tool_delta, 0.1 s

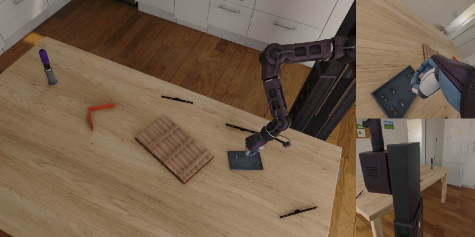R 375 1134 707, 0 100 0, -94 0 -34, 0, tips 15 34 90, 16 44 91, 5 38 53, -9 36 47, -18 35 43. Base. Camera 1208, 4 79 62, 100 -6 0

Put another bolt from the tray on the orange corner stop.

R499501501500500500501t501503498i501495497m500500500r500500500l500500500 B482472500
